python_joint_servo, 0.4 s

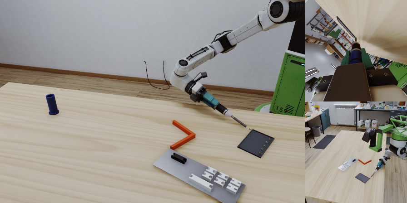R joints 106 53 -106 102 122 -93 24, 579 -108 59, -14 94 -31, -46 -34 -82, 33. Torso joints 432. Base. Camera 1478 479 721, -56 -64 -53, -75 66 0
arm.servo_j([1.843, 0.924, -1.844, 1.785, 2.129, -1.627, 0.420])
arm.gripper.move(0.033)
torso.move(0.432)
base.move(0.000, 0.000, 0.000)

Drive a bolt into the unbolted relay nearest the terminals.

arm.servo_j([1.849, 0.914, -1.858, 1.798, 2.122, -1.615, 0.425])
arm.gripper.move(0.015)
